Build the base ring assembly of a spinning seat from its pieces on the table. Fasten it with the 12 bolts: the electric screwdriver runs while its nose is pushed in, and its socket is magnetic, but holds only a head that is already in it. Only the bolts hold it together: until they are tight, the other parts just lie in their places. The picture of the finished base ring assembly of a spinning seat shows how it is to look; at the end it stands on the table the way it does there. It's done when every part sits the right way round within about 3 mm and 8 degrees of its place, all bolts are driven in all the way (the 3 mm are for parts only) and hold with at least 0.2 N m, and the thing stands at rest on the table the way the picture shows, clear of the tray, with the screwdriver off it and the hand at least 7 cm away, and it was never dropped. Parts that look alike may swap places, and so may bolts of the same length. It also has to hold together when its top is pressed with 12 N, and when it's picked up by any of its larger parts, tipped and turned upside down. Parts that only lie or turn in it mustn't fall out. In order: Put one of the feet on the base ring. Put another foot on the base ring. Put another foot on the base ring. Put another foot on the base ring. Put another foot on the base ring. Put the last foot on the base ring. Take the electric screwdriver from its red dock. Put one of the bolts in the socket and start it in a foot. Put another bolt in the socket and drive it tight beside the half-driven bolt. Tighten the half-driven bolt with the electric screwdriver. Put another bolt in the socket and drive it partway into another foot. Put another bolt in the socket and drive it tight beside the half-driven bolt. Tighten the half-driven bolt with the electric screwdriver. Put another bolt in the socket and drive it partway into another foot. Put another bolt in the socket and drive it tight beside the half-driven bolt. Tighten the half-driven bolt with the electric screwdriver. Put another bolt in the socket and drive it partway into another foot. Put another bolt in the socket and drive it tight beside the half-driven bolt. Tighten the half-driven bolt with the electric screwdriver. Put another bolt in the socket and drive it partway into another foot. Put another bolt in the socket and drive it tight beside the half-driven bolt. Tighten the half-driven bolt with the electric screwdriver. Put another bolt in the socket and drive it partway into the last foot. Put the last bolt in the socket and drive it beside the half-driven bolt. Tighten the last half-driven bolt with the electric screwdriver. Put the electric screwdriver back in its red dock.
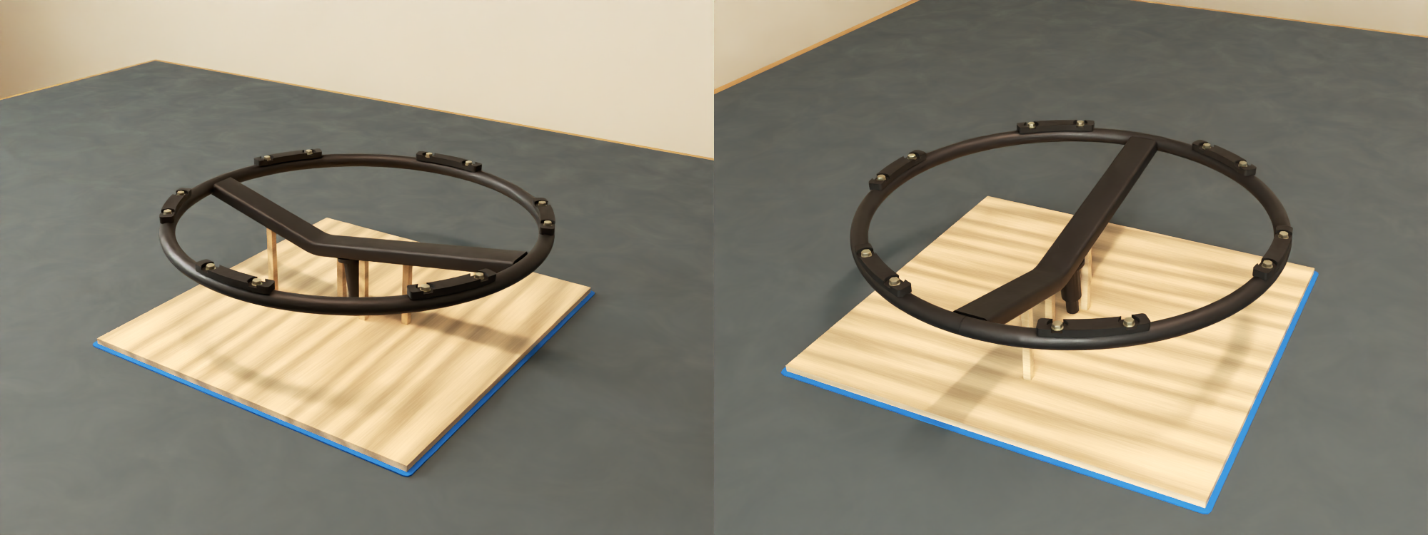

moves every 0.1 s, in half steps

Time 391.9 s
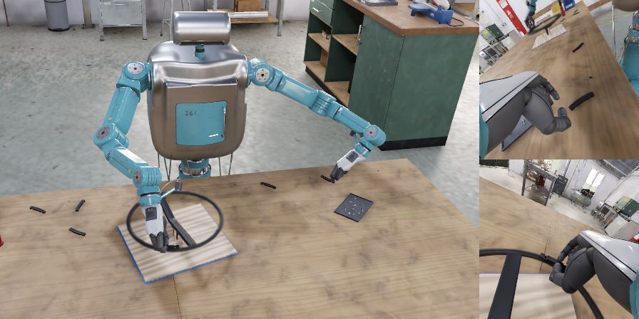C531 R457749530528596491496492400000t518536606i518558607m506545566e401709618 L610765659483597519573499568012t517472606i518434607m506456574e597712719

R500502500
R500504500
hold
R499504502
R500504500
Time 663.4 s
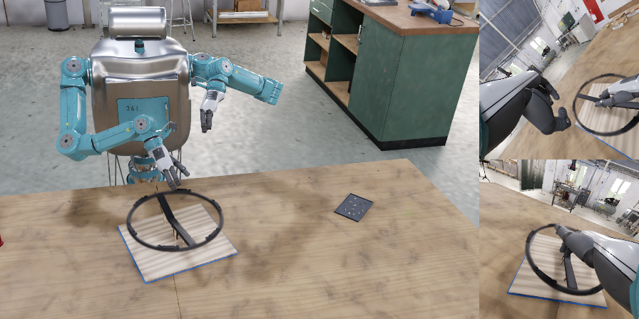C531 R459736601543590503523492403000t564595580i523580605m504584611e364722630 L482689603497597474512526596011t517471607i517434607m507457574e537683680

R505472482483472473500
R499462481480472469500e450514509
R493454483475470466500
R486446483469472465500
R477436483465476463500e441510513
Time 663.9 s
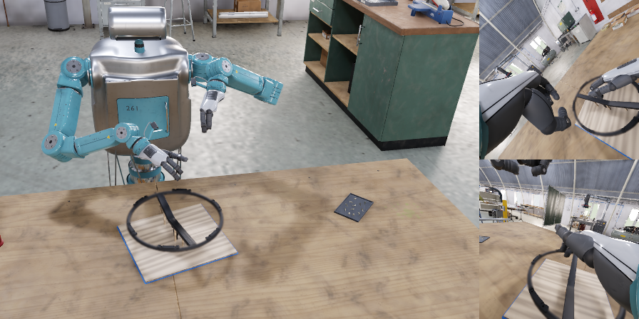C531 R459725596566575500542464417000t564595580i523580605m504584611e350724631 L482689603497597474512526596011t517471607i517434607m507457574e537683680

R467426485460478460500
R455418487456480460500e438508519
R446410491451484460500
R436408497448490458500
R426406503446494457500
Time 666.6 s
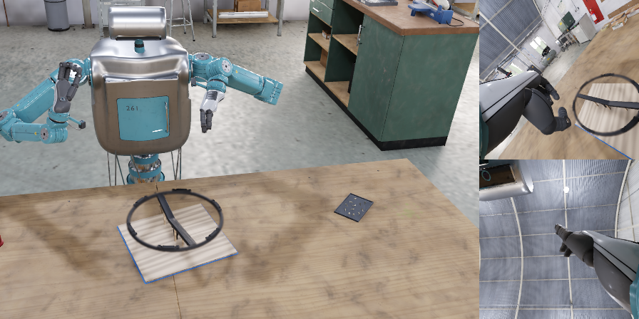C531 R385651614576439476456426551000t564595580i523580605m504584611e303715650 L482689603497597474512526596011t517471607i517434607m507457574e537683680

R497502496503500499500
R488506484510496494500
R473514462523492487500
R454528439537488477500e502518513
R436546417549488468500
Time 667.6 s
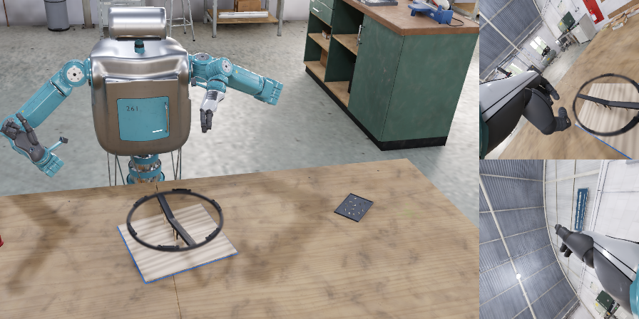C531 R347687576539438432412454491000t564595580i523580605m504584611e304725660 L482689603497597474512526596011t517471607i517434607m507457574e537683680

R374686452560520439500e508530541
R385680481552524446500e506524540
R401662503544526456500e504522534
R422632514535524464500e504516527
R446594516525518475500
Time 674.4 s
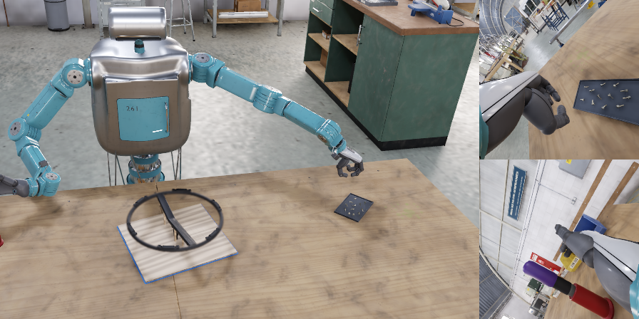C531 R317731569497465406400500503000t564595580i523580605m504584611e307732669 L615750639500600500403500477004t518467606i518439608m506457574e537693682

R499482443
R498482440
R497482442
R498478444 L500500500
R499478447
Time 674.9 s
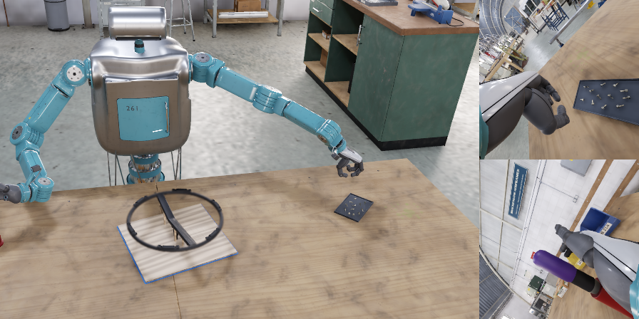C531 R317726553498465406400500503000t564595580i523580605m504584611e313732658 L615750639500600500403500477004t518467606i518439608m506457574e537693682

R504482454
R509488466
R514494478
R519496485
R523494487
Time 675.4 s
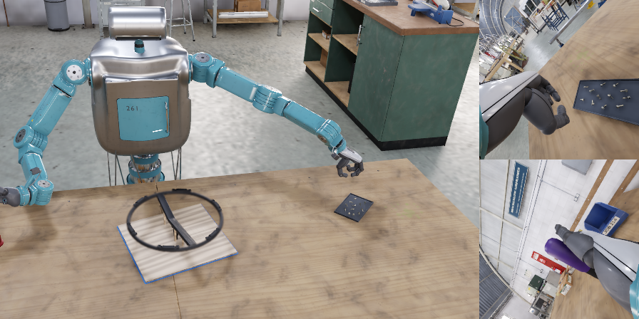C531 R321723546498465406400500503000t564595580i523580605m504584611e318732652 L615750639500600500403500477004t518467606i518439608m506457574e537693682

R520494488
R514498491
R509498496e499496493
hold
hold
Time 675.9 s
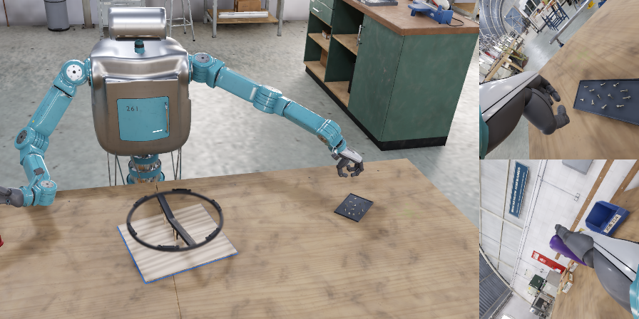C531 R324723544498465406400500503000t564596580i523580605m504584611e320732650 L615750639500600500403500477004t518467606i518439608m506457574e537693682

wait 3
Ri500498499m500498499
Ri499487493m500485492
Ri499487493
Ri500501501m500487491
Rm500489490
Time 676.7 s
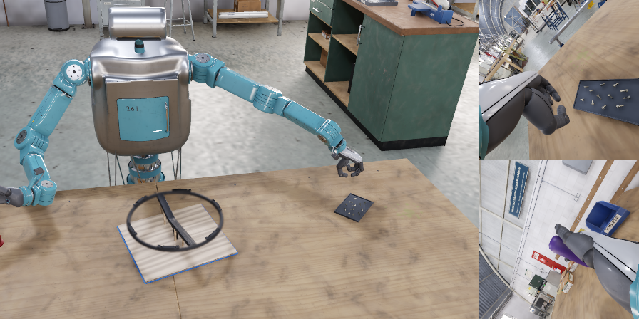C531 R324723544498465406400500503000t564595580i523573602m504568601e320732650 L615750639500600500403500477004t518467606i518439608m506457574e537693682

Rm501490490
Rm501491489
Ri500496497m500499499
Ri500494496m499498498
R503500499i499493496m499497496
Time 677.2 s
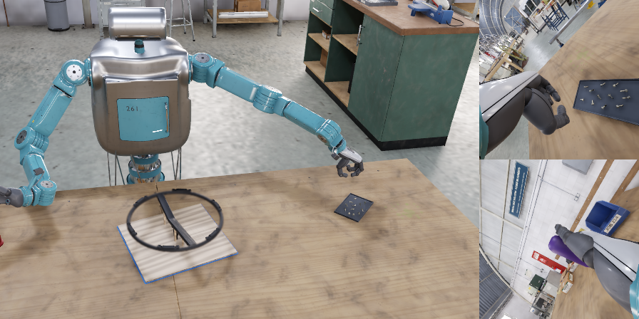C531 R323723544498465406400500503000t564596580i523572600m505560594e320732650 L615750639500600500403500477004t518467606i518439608m506457574e537693682

Ri499493495
Ri499492494m500495493
Ri500492494m501495493
Ri500492494m500496493
Rm500496493
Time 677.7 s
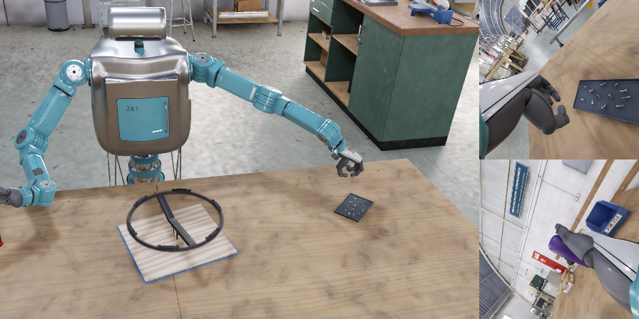C531 R323722544498465406400499503000t565596579i522564596m505554589e320731650 L615750639500600500403500477004t518467606i518439608m506457574e537693682

R504502502503500499500i500494495m500496494
R502500501i500494495m500497493
Ri500494494m500497493
R498496499m500497493
R496494498i500495494m500497493
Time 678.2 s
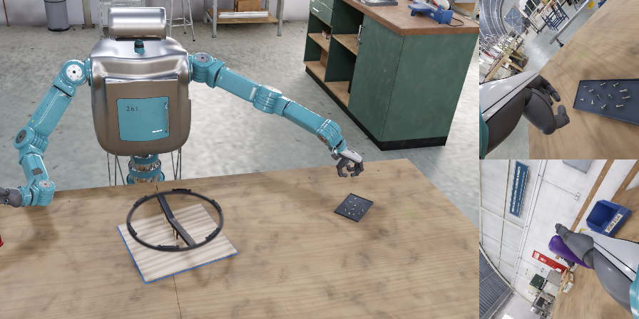C531 R322722543498465406400500502000t565596578i522559594m505549586e320731650 L615750639500600500403500477004t518467606i518439608m506457574e537693682

R495492497i500495494m500497493
R492490493i500495494m500497493
R490488493i500495494m500498493
R489488494i500495494m500498493
R491478495i500495493m500498492
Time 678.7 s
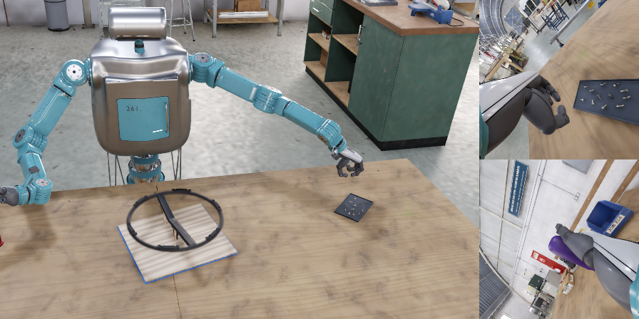C531 R321720542497466406400500503000t564597578i522553593m505544583e319730649 L615750639500600500403500477004t518467606i518439608m506457574e537693682

R493468496i500496493m500498492
R495456497i500496493m500499492
R498450499i500496493m500499492
R498444499i500496492m500499492
R500444500i500496492m500499491
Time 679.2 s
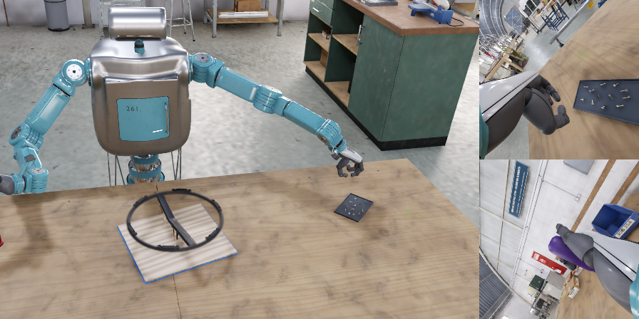C531 R320708542497466406400501503000t563597578i522548591m505540580e316728648 L615750639500600500403500477004t518467606i518439608m506457574e537693682

R500444500i500496492e485480494
R498444499i500496492m500500491
R499444497i500497491m500500491
R501448498i500497491m500500491
R503456499i500497491m500500491
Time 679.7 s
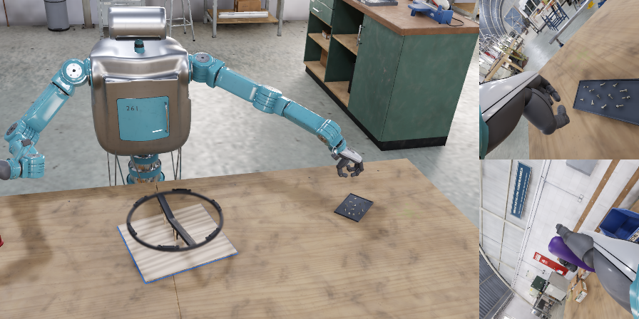C531 R320694541497466406400500503000t563597579i521544589m505536577e314724646 L615750639500600500403500477004t518467606i518439608m506457574e537693682

R502470501i500497491m500501491
R502484501i500497491m500501490
R500494500i500497490
Rm500501490
Ri500497490
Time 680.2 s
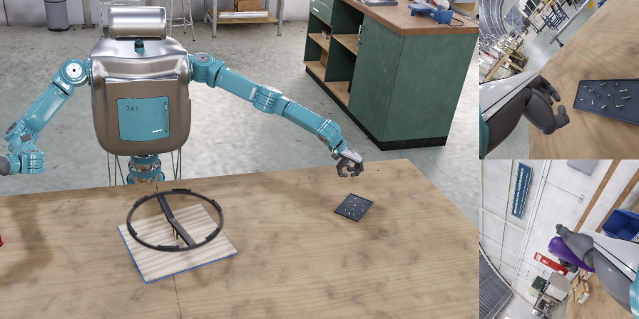C531 R320691541497466406400500503000t563597579i521542588m505534575e314723646 L615750639500600500403500477004t518467606i518439608m506457574e537693682

Rm500501490
Ri501498490
Ri501498490m500502490
Ri501498489m500502490
hold
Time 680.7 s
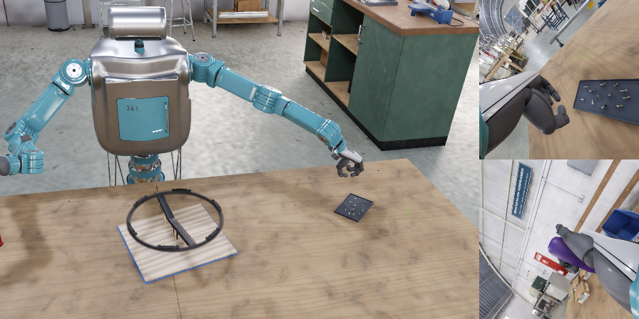C531 R320691541498466406400500503000t563597579i521539586m506532573e314723646 L615750639500600500403500477004t518467606i518439608m506457574e537693682

Ri500498489m500502490
Rm500502490
hold
Ri500499489m500503490
Rm499503490
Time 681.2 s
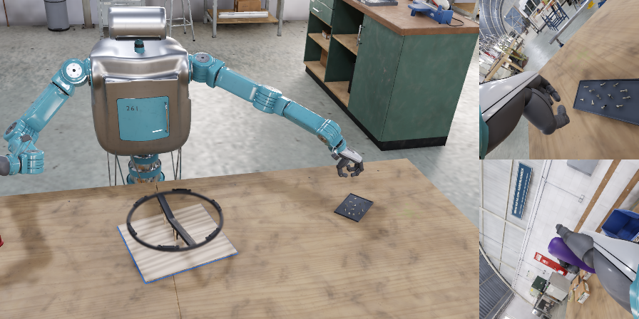C531 R320691541498466406400500503000t563597579i521537585m506531571e314723646 L615750639500600500403500477004t518467606i518439608m506457574e537693682

Ri501499489
Rm500503490
Ri501499488m500503490
Rm500503490
Rm500503490
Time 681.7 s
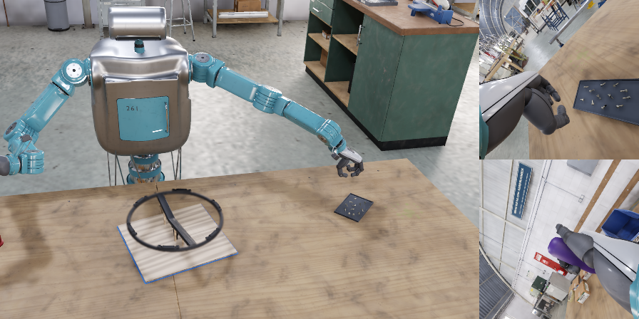C531 R320691541498466406400500503000t563597579i521536585m506530570e314723646 L615750639500600500403500477004t518467606i518439608m506457574e537693682

Ri500499488m500503490
Rm500503490
Rm500503490
Rm500503490
Ri501499488m500503490
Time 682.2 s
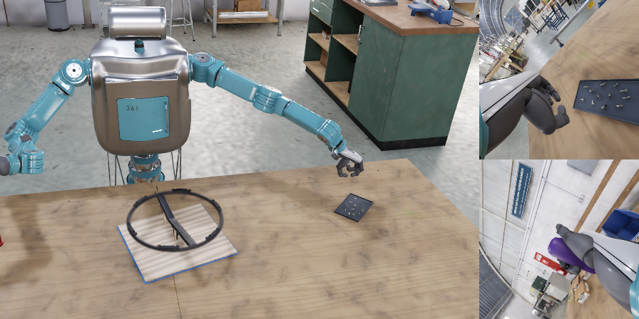C531 R320691541498466406400500503000t563597579i521535584m506529569e314723646 L615750639500600500403500477004t518467606i518439608m506457574e537693682

hold
Rm500503490
Ri501500488
Rm500504489
hold
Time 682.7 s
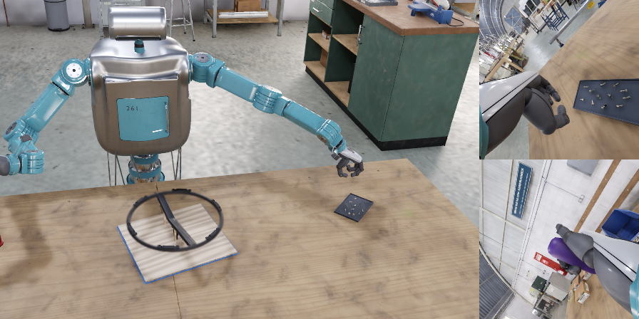C531 R320691541498466406400500503000t563597579i521534583m506529568e314723646 L615750639500600500403500477004t518467606i518439608m506457574e537693682

hold
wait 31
B500502500
B502509500
B505521500
B509533500
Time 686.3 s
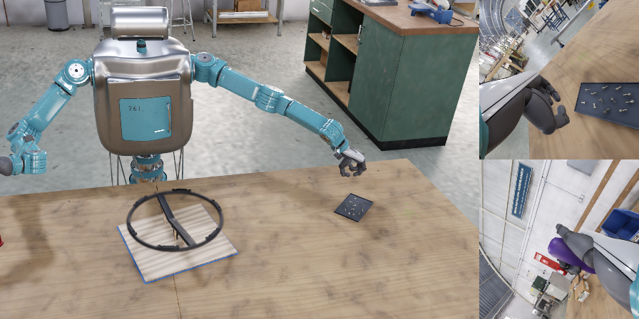C531 R323691542497466406400500503000t563597579i521534583m506529568e318723646 L619749639501600500403501477004t518467606i518439608m506457574e541693682

B511543500
B513551500
B514556500
B515559500
B515560500
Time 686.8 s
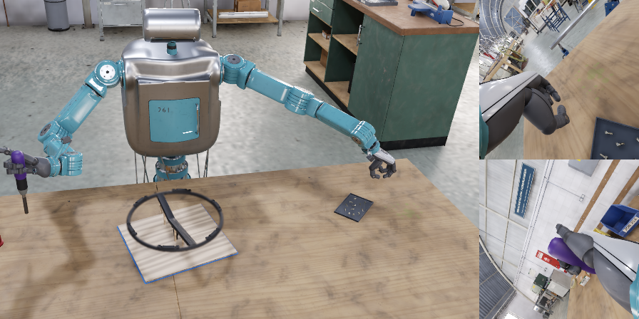C531 R354691541498466406400500503000t563597579i521534583m506529568e348723645 L649750638500600500403500477004t518467606i518439608m506457574e571693682

B514558500
B513553500
B511545499
B509536499
B507526500
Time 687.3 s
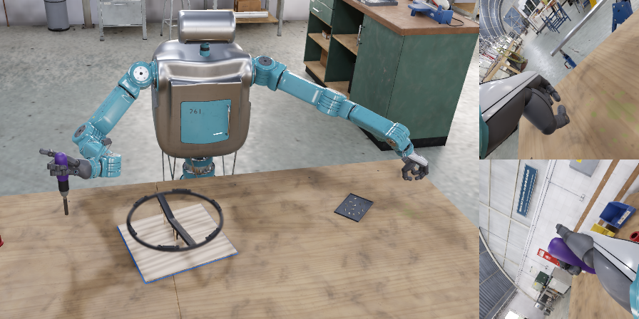C531 R382691541497466406400500503000t563597579i521534583m506529568e376723645 L678750638500600500403500477004t518467606i518439608m506457574e599693681

B504514500
hold
hold
hold
hold
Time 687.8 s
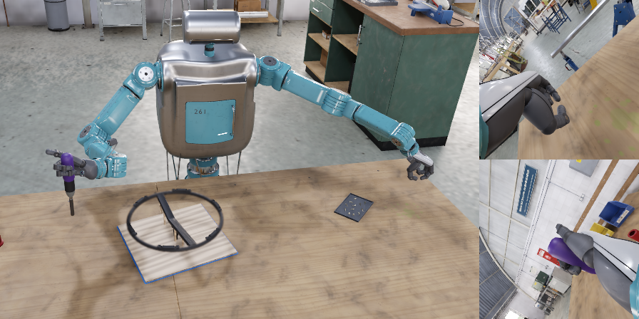C531 R385691541497466406400500503000t563597579i521534583m506529568e380723645 L681750637500600500403500477004t518467606i518439608m506457574e603693681

hold
hold
hold
hold
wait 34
R500496500 L499500497500502500500
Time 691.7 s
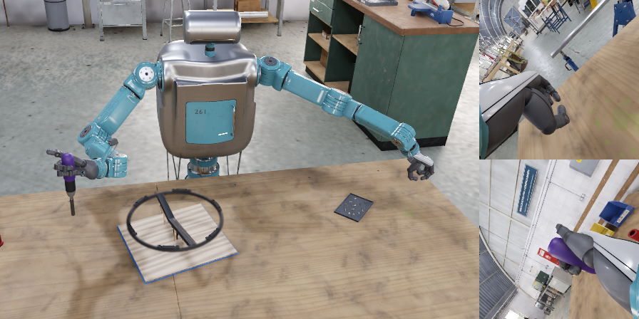C531 R386691541497466406400500503000t563597579i521534583m506529568e380723645 L681750637500600500403500477004t518467606i518439608m506457574e603693681

R500490500 L498502495500506500500
R500482500 L495502488500512500500
R502476501 L494502481498520499500
R500476500 L489502474499528497500
R500478500 L485504469499534497500
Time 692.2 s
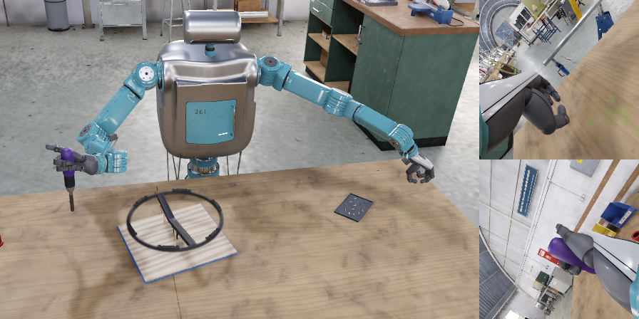C531 R386686541497466406400500503000t563597579i521534583m506529568e380722644 L679750632502600500400502495004t518467606i518439608m506457574e604694685

R500484500 L481504464498536499500
L478504465498538499500
L472506467499538497500
L471506470499538497500
R500498500 L467508473501538498500
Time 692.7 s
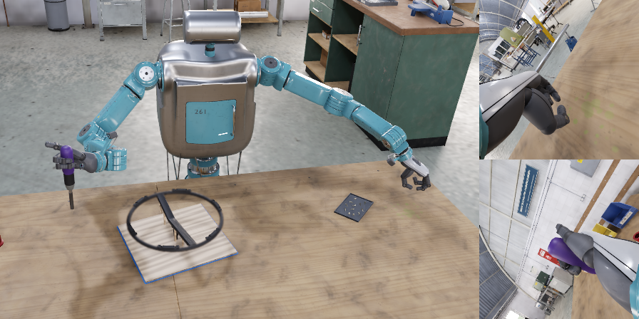C531 R386685541497466406400500503000t563597579i521534583m506529568e379721644 L673752624504600499404504529004t518467606i518439608m506457574e607697692

L463508476501538498500
L458508477500540500500
L451508481500538500500
L448512483500538500500
L445514484500538500500
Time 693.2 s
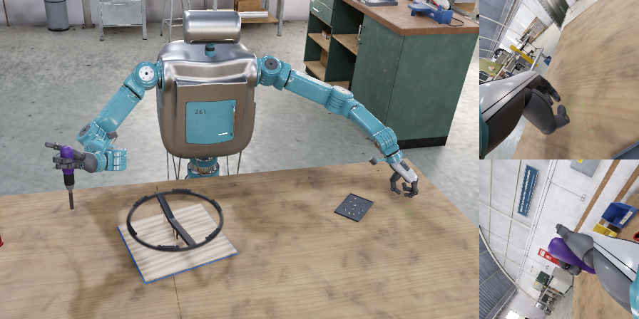C531 R386685541497466406400500503000t563597579i521534583m506529568e379721644 L660755618505600499421505561004t518467606i518439608m506457574e609699699

L443512487500538500500
L439512492500538500500e509492530
L434512496500538500500
L428512499499538502500
L424514502499540502500
